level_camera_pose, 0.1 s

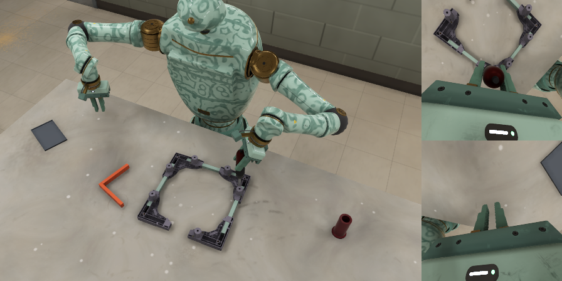R -446 1011 1081, 1 100 0, -100 1 -7, 15. L 89 958 760, -43 90 -2, -7 -1 100, 32. Base. Camera 1134, 0 74 67, 100 0 0
R389753520501600500400501493015 L522740440457590498493499600032 B500500500

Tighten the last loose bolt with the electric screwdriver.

L522740440456590497493500600022
